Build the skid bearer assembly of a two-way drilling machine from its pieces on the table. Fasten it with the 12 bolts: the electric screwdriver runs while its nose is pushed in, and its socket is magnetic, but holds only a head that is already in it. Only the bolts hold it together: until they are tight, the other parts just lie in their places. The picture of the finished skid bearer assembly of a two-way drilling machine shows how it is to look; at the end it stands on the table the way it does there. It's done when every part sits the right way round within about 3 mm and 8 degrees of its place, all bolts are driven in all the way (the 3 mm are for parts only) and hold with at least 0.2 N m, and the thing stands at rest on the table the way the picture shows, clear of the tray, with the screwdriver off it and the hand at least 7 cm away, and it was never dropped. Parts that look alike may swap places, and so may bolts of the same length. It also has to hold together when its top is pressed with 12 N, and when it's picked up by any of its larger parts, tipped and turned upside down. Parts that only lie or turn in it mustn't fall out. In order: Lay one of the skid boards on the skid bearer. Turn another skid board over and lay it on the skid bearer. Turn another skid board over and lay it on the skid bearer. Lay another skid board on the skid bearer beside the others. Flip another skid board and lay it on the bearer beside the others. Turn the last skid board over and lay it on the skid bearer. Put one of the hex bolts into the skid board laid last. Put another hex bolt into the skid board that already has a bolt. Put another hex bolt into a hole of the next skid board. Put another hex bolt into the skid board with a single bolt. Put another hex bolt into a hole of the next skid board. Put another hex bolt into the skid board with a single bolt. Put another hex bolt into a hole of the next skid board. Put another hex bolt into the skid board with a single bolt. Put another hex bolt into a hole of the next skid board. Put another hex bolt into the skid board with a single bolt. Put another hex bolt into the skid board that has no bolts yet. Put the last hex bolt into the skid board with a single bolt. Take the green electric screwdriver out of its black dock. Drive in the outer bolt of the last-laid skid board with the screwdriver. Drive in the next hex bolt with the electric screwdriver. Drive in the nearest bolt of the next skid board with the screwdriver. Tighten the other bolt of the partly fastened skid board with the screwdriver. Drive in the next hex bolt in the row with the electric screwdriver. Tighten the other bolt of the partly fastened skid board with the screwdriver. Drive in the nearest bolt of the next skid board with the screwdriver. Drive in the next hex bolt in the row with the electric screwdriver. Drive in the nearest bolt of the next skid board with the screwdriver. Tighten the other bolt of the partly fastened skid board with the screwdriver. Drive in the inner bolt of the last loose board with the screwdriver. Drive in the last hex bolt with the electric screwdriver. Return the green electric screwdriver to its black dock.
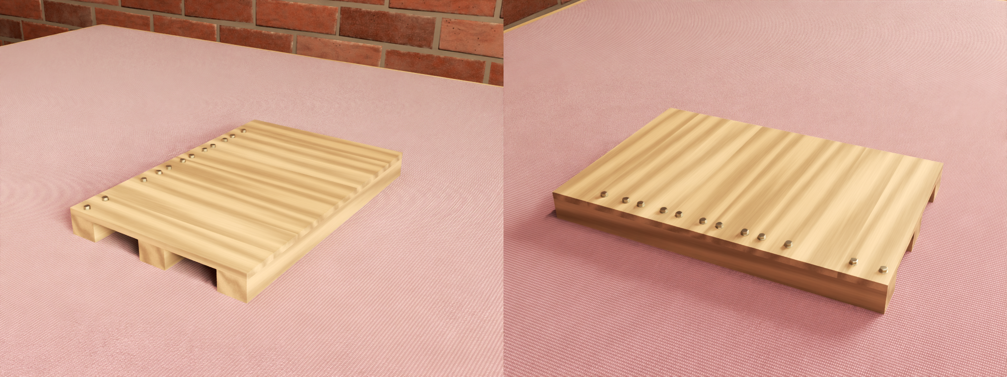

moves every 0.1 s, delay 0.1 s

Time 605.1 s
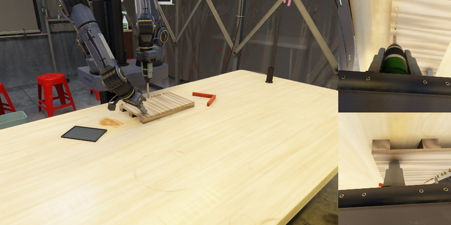C523 R469612510544579543429500571000e409499507 L469585558500600501563500423038e460467609

hold
hold
hold
L500504502
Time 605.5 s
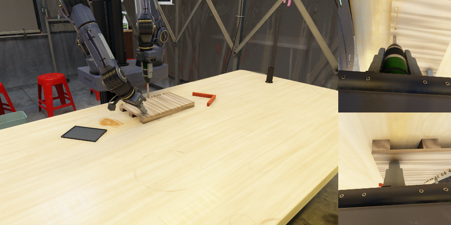C523 R469612510544579543429500571000e409499507 L469585558500600501563500423038e460467608

hold
hold
hold
L500504502
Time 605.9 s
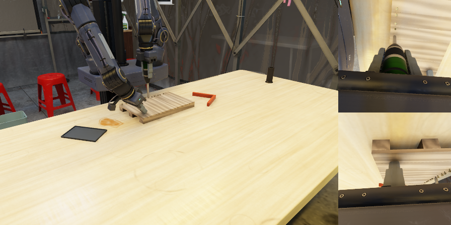C523 R469612510544579543429500571000e409499507 L469585558500600501563500423038e460467608

hold
L500504502
hold
L499504502
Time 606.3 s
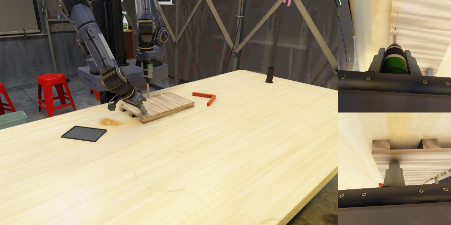C523 R469612510544579543429500571000e409499507 L469585558500600500563500423038e460467608

hold
L500505502
hold
L500504502
